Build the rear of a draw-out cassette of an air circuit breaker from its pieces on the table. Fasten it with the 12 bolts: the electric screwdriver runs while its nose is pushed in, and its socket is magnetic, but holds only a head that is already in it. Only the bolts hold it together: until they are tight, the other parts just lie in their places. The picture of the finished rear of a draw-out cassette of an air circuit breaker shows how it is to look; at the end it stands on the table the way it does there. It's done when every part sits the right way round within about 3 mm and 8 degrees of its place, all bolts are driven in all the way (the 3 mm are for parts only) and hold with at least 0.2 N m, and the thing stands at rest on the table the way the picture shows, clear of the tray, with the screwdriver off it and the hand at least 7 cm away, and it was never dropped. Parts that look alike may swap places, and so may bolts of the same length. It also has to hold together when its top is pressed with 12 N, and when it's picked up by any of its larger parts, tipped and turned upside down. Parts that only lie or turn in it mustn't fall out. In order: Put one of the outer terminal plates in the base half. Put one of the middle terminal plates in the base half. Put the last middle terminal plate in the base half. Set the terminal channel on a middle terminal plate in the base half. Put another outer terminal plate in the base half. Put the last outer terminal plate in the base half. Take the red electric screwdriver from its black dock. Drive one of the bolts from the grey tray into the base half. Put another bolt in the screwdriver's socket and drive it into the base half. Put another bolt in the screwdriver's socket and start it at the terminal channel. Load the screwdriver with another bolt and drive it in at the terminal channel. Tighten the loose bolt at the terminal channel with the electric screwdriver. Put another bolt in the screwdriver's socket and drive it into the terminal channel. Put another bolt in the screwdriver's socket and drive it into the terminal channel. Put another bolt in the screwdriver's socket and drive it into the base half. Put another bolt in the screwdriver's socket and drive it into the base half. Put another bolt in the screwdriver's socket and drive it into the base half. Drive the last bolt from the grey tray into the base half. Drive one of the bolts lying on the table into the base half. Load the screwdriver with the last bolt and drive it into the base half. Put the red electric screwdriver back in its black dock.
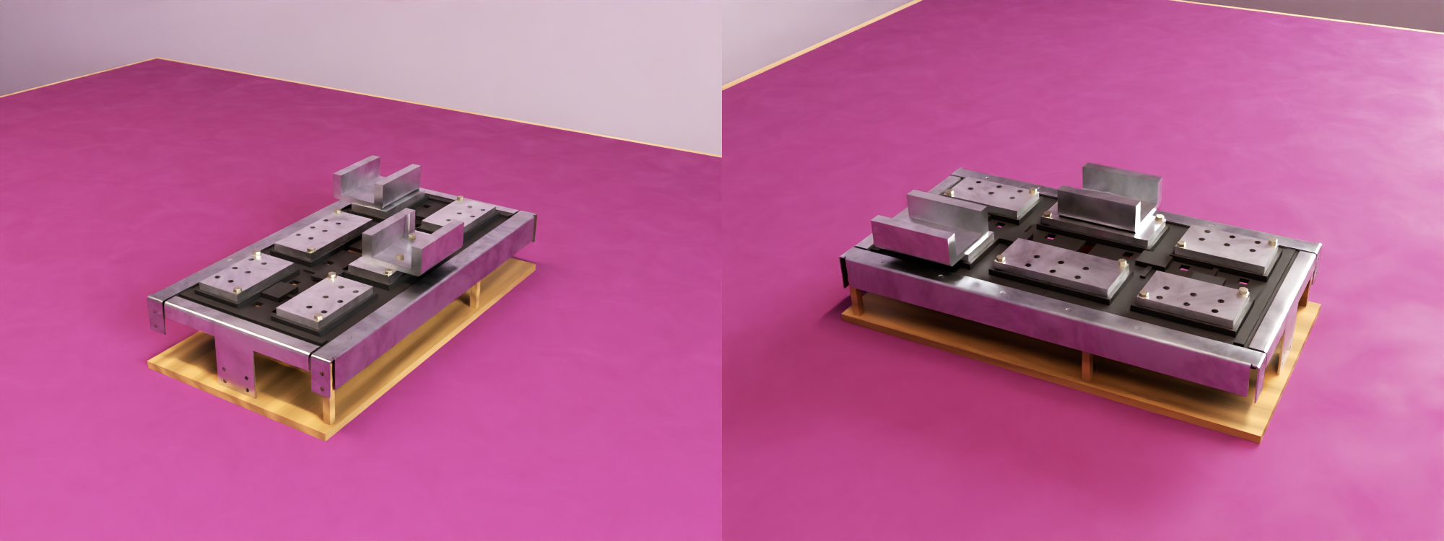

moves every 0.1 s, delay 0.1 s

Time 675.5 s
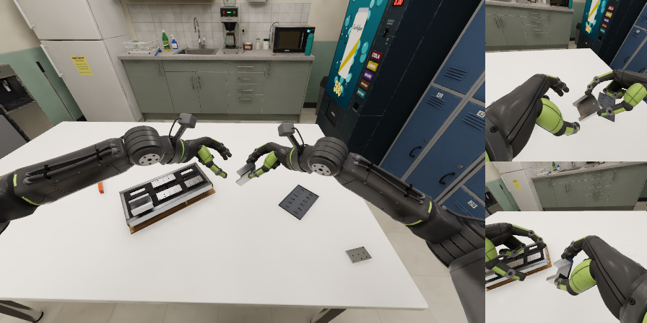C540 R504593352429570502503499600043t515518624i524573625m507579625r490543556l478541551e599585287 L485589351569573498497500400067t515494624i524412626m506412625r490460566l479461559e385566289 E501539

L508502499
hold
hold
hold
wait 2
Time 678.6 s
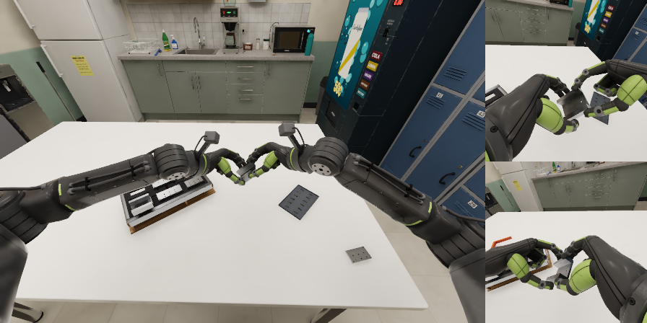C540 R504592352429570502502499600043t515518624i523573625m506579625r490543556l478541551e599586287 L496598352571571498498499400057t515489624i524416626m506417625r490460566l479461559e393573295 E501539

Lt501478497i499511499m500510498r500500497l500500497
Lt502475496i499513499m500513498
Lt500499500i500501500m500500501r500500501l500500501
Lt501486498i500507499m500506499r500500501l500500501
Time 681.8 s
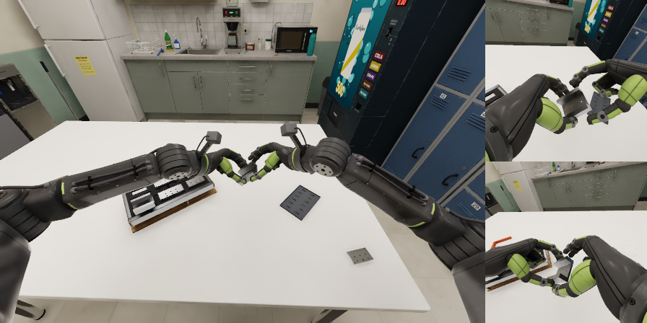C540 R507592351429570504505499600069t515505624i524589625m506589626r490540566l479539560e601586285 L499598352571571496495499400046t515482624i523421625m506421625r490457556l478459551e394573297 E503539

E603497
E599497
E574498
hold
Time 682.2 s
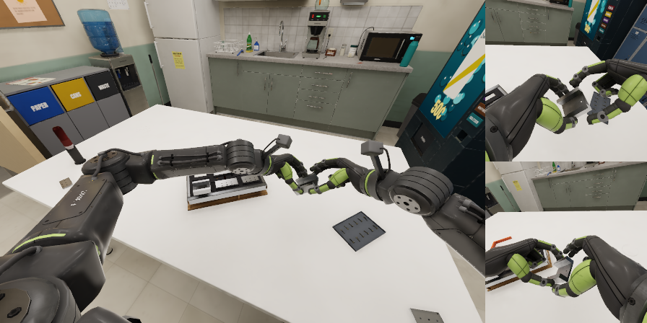C539 R553593338435570531542499591069t515505624i524589625m506589626r490540566l479539560e614586241 L546599341564571470458499409046t515482624i523421625m506421625r490457556l478459551e428573330 E525539

hold
hold
hold
hold
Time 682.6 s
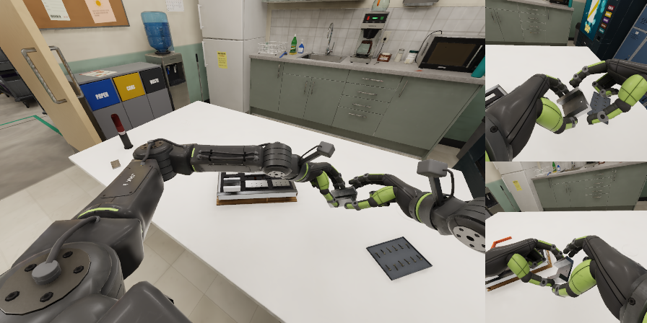C539 R568593329441570540555499584069t515505624i524589625m506589626r490540566l479539560e615586224 L562599333559571461445499416046t515482624i523421625m506421625r490457556l478459551e443573339 E533538

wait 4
Li499519497
hold
hold
R500498499
R504495496500500499500 Lm499518495
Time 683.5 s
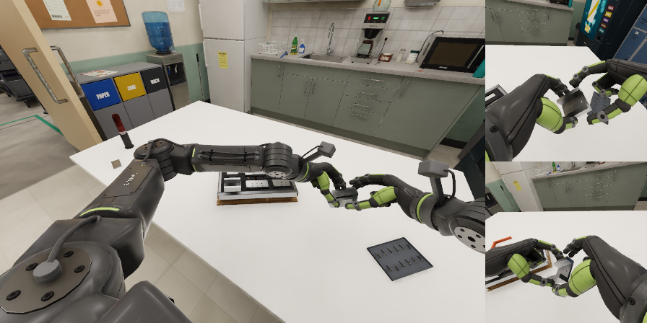C539 R568593329441570540555499583069t515505624i524589625m506589626r490540566l479539560e615586224 L562599333559571461445499416046t515483624i524421626m506421625r490457556l478459551e444573339 E533538

R509491492499500498500
R517488485498499496500 L499498499
R526486477496499492500e512479480 L498497499
R533486471495498489500 L495495502500499500500
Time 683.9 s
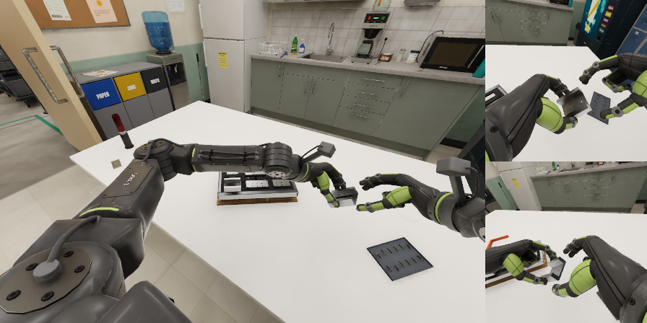C539 R573590325443572538555499584069t515505624i524589625m506589626r490540566l479539560e617583220 L562599333559571461445499416046t515483624i524421626m506421625r490457556l478459551e444573339 E533538

R537488468494497487500 L491494507500499501500
R539491467493497486500 L484494514501498505500
R539493466493497486500 L476495523501495509500
R539494465493497487500 L471498530501493512500e487482500
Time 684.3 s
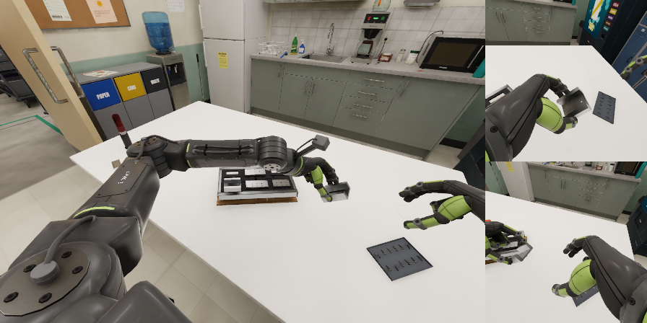C539 R591586310458586529551496586069t515505624i524589625m506589626r490540566l479539560e621574209 L556597338556574463448497415046t515483624i524421626m506421625r490457556l478459551e440571339 E533538

R538495465493497487500 L469501535502492514500
R536495467492497487500 L469504537502491515500
R536497467492497486500 L469508537502491515500
R536496468492497486500 L470509537503491514500
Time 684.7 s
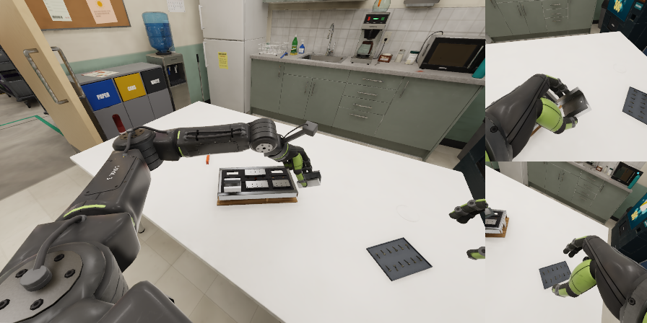C539 R606585297473594519547496588069t515505624i524589625m506589626r490540566l479539560e623568196 L545599351546584470458490410046t515482624i524421626m506421625r490457556l478459551e436565339 E533538

R535495468491496485500 L470511537503491513500
R532495471491496486500 L471512536504491513500e498493500
R527497475493497489500 L470513536504491513500
R518498482495499493500 L471513536505491512500
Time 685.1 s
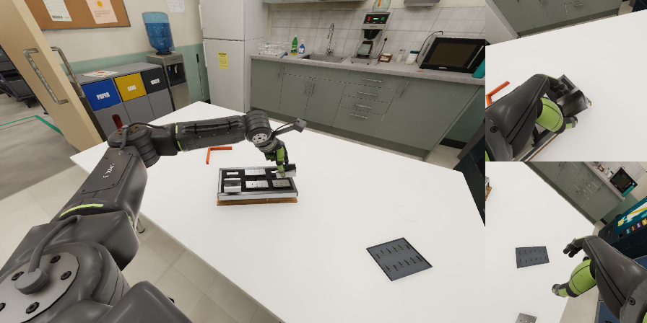C539 R624584282495600504541498591069t515505624i524589625m506589626r490540566l479539560e622564187 L530606370529594480475488404046t515482624i524421626m506421625r490457556l478459551e434563339 E533538

R510498490497499496500 L471516536505490512500
R504498496 L472519535505489512500
R500499499500500499500 L474522533506489513500
L476523529507490512500e511503502
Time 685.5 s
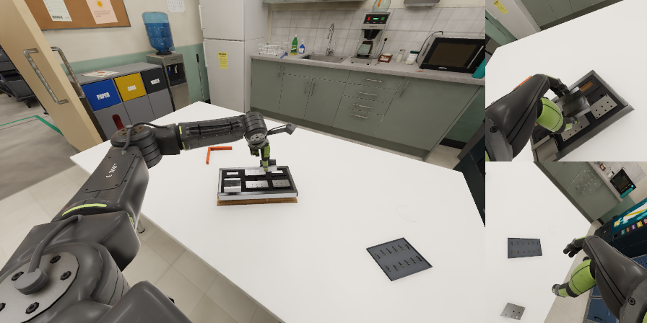C539 R628584278500600501540499592069t515505624i524589625m506589626r490540566l479539560e621563184 L517614386514599490492491401046t515482624i524421626m506421625r490457556l478459551e435563339 E533538

L480523526506491510500
L485519520505493507500
L490513512503496504500
L496505505
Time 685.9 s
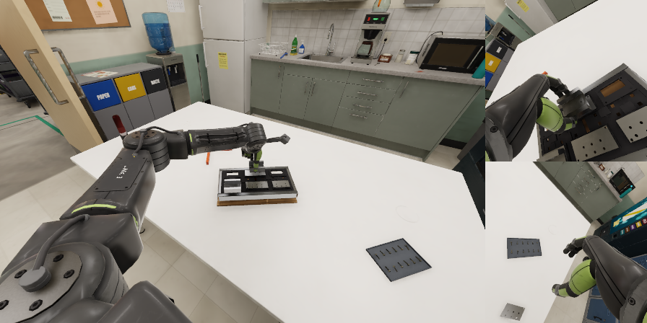C539 R628585278501600501540499591069t515505624i524589625m506589626r490540566l479539560e621563183 L509624397501600499505499400046t515482624i524421626m506421625r490457556l478459551e439566340 E533538

L498501501501499501500
L499500500
L499499500
hold
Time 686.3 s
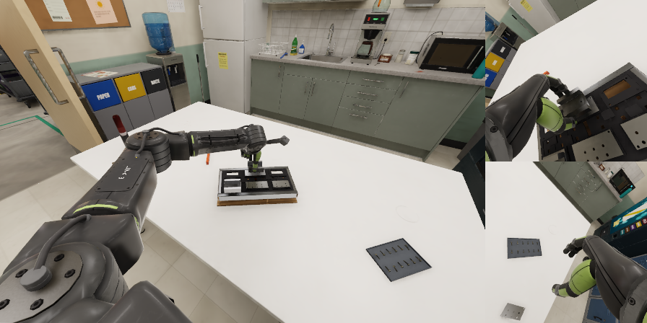C539 R628585278501600501540499591069t515505624i524589625m506589626r490540566l479539560e621563183 L509625398500600500506500400046t515482624i524421626m506421625r490457556l478459551e440567340 E533538

hold
Li498519496
hold
hold
hold
hold
hold
hold
hold
Lm500517495
hold
hold
hold
hold
hold
hold
hold
hold
hold
Lt503465489
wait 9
Lt502465489
hold
hold
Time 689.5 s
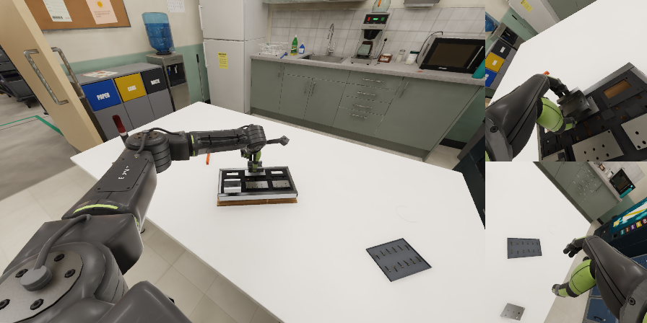C539 R628585278501600501540499591069t515505624i524589625m506589626r490540566l479539560e621563183 L509625398500600500506500400046t515483624i523421625m506421625r490457556l478459551e440567340 E533538

hold
L499500499
L498502499500500499500
L498503499501500498500
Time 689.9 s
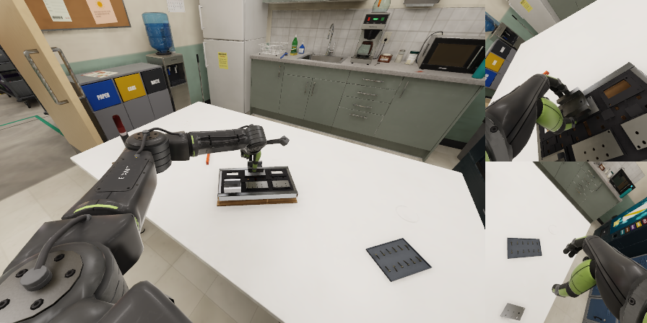C539 R628585278501600501540499591069t515505624i524589625m506589626r490540566l479539560e621563183 L509626398500600500506500400046t514483624i523421625m506421625r490457556l478459551e440567340 E533538

L498503500
L498502500501500499500t504465489
hold
hold
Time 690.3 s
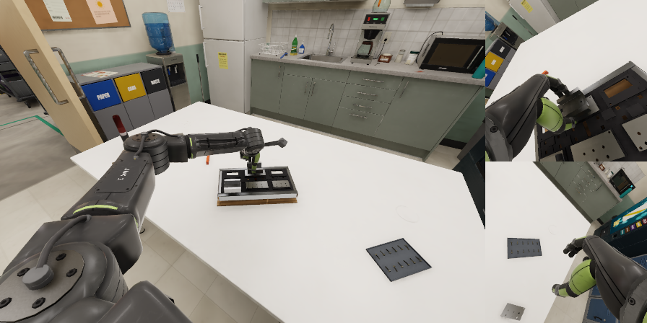C539 R628585278501600501540499591069t515505624i524589625m506589626r490540566l479539560e621563183 L508627398502600501506501400046t514483624i523421625m506421625r490457556l478459551e439568340 E533538

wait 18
L499499499
L499500499
L499502499
hold
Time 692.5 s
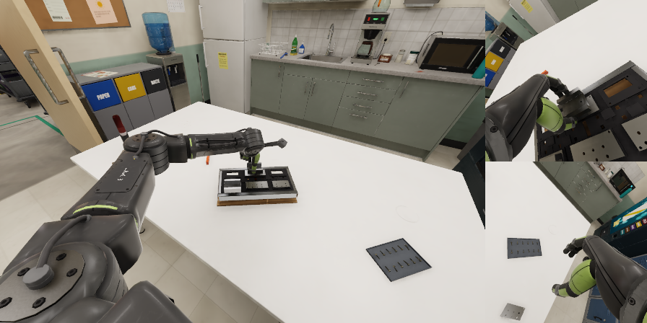C539 R628585278501600501540499591069t515505624i524589625m506589626r490540566l479539560e621563183 L508628398502600501506501400046t515483624i523421625m506421625r490457556l478459551e439568340 E533538

L500501500
Lt503465489i499520496m500519495
hold
hold
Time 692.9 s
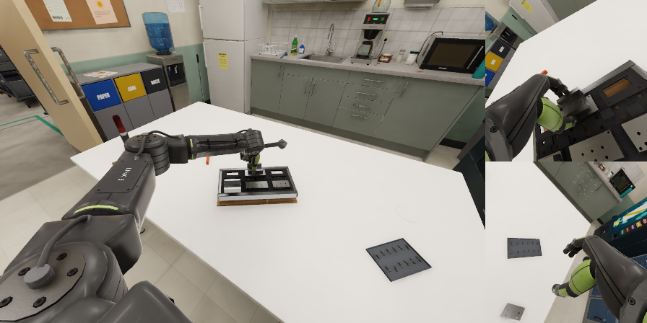C539 R628585278501600501540499591069t515505624i524589625m506589626r490541566l479539560e621563183 L508628398502600501506501400043t515481624i524423625m506423625r490457556l479459551e439569340 E533538

Lm500519494
L499499499t503464488
hold
hold
hold
hold
hold
Lt504464488
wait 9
L499499499t503474493i498514497m499514496
Lt501492499i500504500m500504499
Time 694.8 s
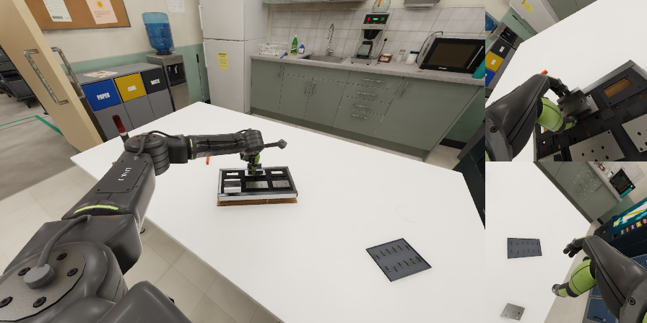C539 R628585278501600501540499591069t515505624i524589625m506589626r490541566l479539560e621563183 L508628398502600501506501400043t515481624i524423625m507423625r490457556l479459551e439569340 E533538

Lt500501500i500499500m500499500
Lt500503500i500497500m500497500
Lt500506500i500495500m500495500
Lt500509500i500492500m500492500r500500503l500501504
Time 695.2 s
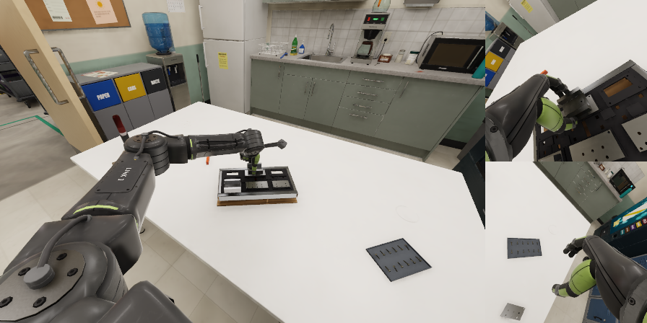C539 R628585278501600501540499591069t515505624i524589625m506589626r490541566l479539560e621563183 L508628398502600501506501400048t515484624i524420625m507420625r490457556l479459551e439569340 E533538

Lt500507500i500495500m500494500r500502506l500501503
Lt500503500i499500500m500499500r500503507l501502504
Lm500503500r500502507l500501504
Lt500499500i500502500l500501505
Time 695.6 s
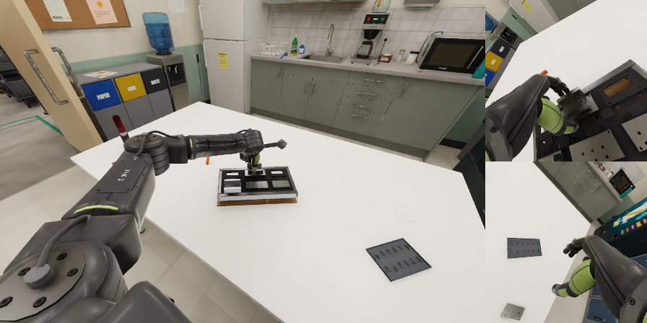C539 R628585278501600501540499591069t515505624i524589625m506589626r490541566l479539560e621563183 L508629398502600501506501400060t515491624i524416625m507415625r490459562l479460555e439569340 E533538

Ll500500502
Lr500500501l500500502
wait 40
E493501
E475504
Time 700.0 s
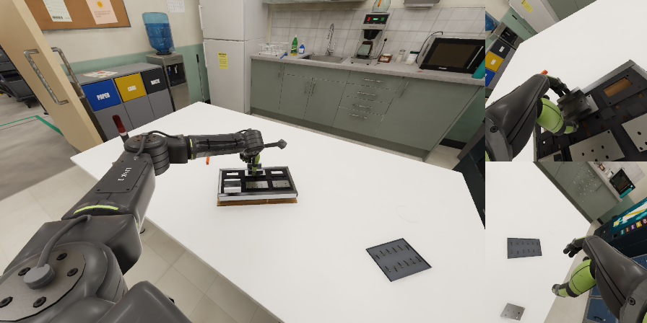C539 R628585278501600501540499591069t515505624i524589625m506589626r490541566l479539560e621563184 L508628398502600501506501400058t515490624i524417625m507417625r490459566l479461559e439569339 E533538

E447509
E415514
E386519
E363523
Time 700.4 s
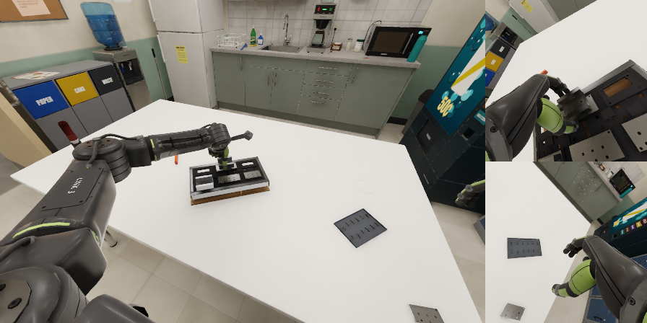C541 R612584308500600501517499599069t515505624i524589625m506589626r490541566l479539560e628562215 L467628396502600502530501405058t515490624i524417625m507417625r490459566l479461559e414568323 E519541

E347526
E341527
E343527
E354525
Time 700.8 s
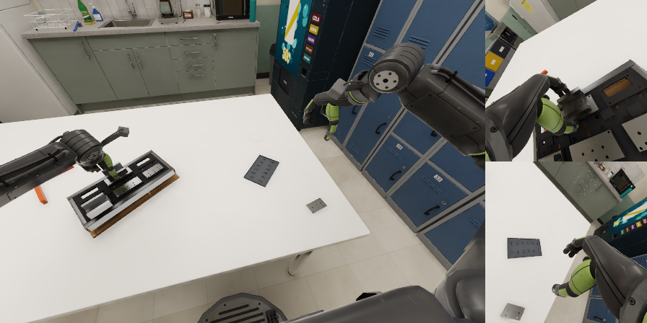C548 R540581363500600501454499589069t515505624i524589625m506589626r490541566l479539560e609560299 L371625345501600502582501442058t515490624i524417625m507417625r490459566l479461559e373565255 E482547

E374521
E401516
E435511
hold
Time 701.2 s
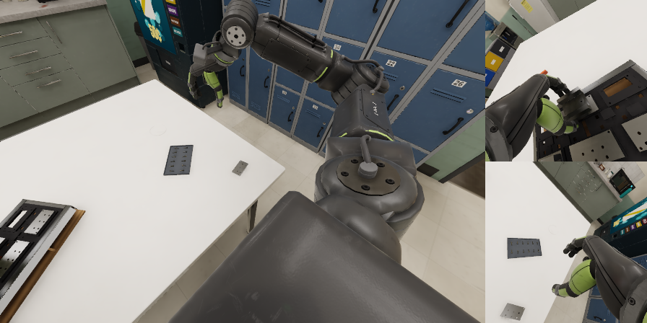C553 R466580368499600501415499553069t515505624i524589625m506589626r490541566l479539560e558558348 L329623266499600502600501491058t515490624i524417625m507417625r490459566l479461559e378564190 E452552

hold
hold
hold
hold
hold
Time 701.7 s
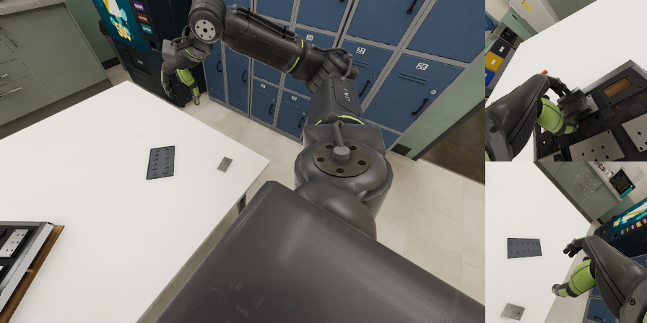C554 R455579365499600501411499546069t515505624i524589625m506589626r490541566l479539560e549558352 L327623253499600502600501499058t515490624i524417625m507417625r490459566l479461559e381563181 E447553

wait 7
Ri500501500m500498499
Rt500496501i498506501m499484495
Rt500489500i495512500m499468481
Rt500485499i493514499m500459459
Rt500487498i493510498m501471456
Ri496505498
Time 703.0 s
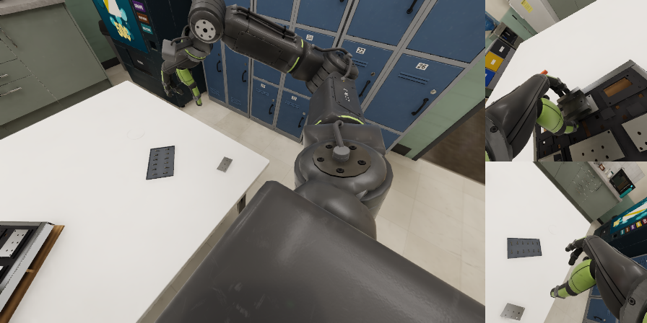C554 R455579365499600501411499546068t515495625i519600625m505556606r490541566l479539560e549558352 L327623253499600502600501499058t515490624i524417625m507417625r490459566l479461559e381563181 E447553

hold
Rm500500496
hold
hold
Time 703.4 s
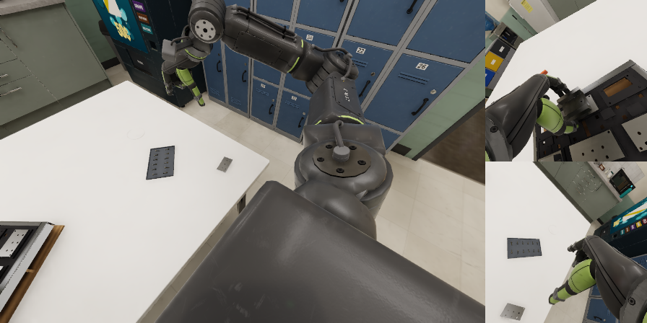C554 R455579365499600501411499546070t515488623i515601625m506544575r490541566l479539560e549558352 L327623253499600502600501499058t515490624i524417625m507417625r490459566l479461559e381563181 E447553

hold
Rt500502500i500499500
R501499499t500511501i500489500
R502499499500499500500t500515501 L501497499
R503500498500494500500t500514498 L502491498500501500500
R504502498500489500500t500512492i500492489 L504483497500502500500
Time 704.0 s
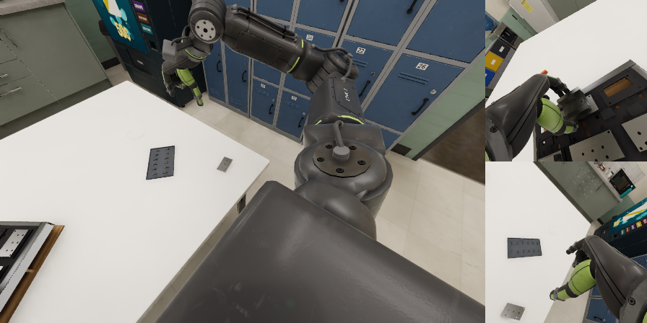C554 R455579365499600501411499546055t515497624i515591626m506544574r490541566l479539560e549558352 L327623253499600502600501499058t515490624i524417625m507417625r490459566l479461559e381563181 E447553

R505504497500482500500t501513484i501488482 L510473493500507500500
R507507495500475500500t501510485 L516464489500514500500
R507509494500470501500t500504491i500498492 L522460485499519500500
R508511495500468501500t499501498i499501500 L527459482499521500500
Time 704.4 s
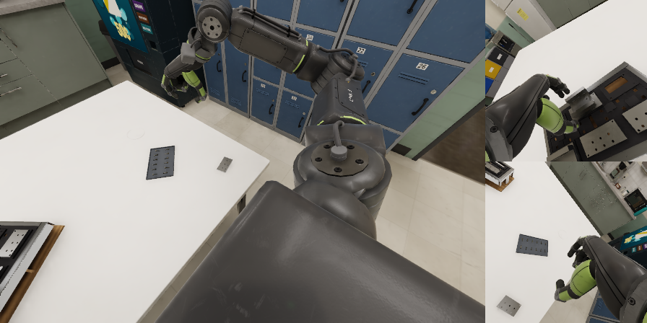C554 R457582364500600501402500521032t516514611i516578610m506544574r490541566l479539560e552558351 L331612251499600502599501488058t515490624i524417625m507417625r490459566l479461559e382559173 E447553

R508513495500467500500t500506499i500495500m500500498r500500499l500500499 L529459480499522499500e512483462
R508515495500466500500t501512498i502489497m500500497r500500497l500500497 L529461480499523499500
R508517495500466500500t501515496i502486495m500500497l501500497 L529462480500524499500
R509520494500466500500t500498499i500502499m500499500r500499500l501500500 L530463479500525499500
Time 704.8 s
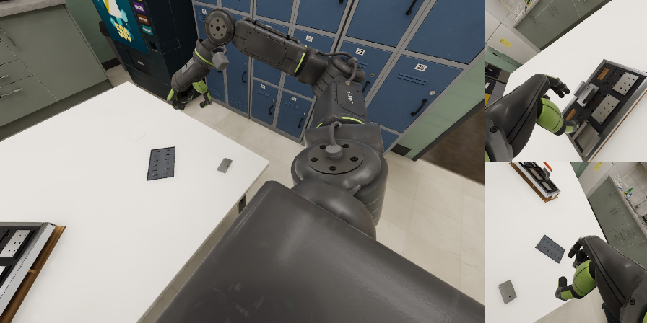C553 R460589362499600501404499473024t516520607i516574608m506544573r490541565l479539559e552560351 L343597243499600501590501457058t515490624i524417625m507417625r490459566l479461559e386554158 E447553

R510519494500466500500t500492500i499508501m500500502r500500502l500500502 L527466482500523499500
R511519493500466500500 L521473486499519499500
R510520493500466500500r500500502 L513483491499512499500
R510522494500466500500m500500501l500500501 L506491495500506499500
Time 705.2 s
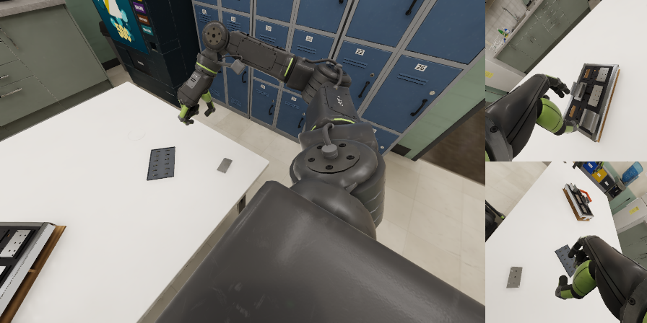C553 R464598360499600500429499430026t516518606i516576607m506544573r490540565l479539559e547565353 L354583236500600500572500430058t515490624i524417625m507417625r490459566l479461559e392551147 E447553

R510523494501466500500 L503496498
R509523494501467500500
R509524494500467499500 L501499499500500500500
R509524494500466499500
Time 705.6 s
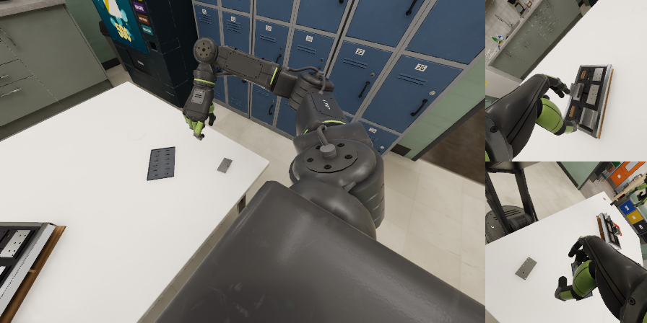C553 R468608357499600500472500404028t516517606i516577607m506544574r490540566l479539560e539570353 L355581234501600500568500426058t515490624i524417625m507417625r490459566l479461559e393550145 E447553

R509524494501466500500e484506502
R509523493500466500500e487498503 Le500500500
R510522493500467500500e488493503
R509521494500467500500e488489503
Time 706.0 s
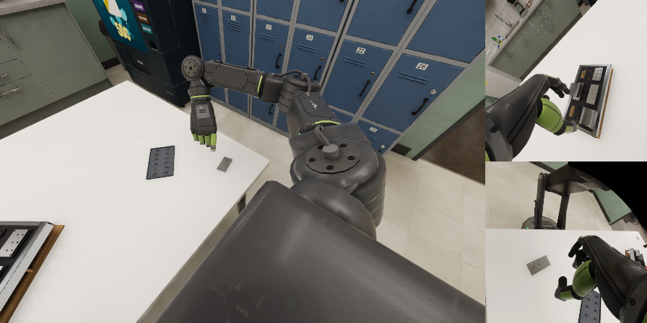C553 R472618355500600500523500403028t516517606i516577607m506544574r490540566l479539560e532571354 L356580234501600500568499426058t515490624i524417625m507417625r490459566l479461559e394549145 E447553

R508522494500466500500e487489503
R507521495500466500500e487491502
R508521495500468500500
R508523495500470500500e491499500
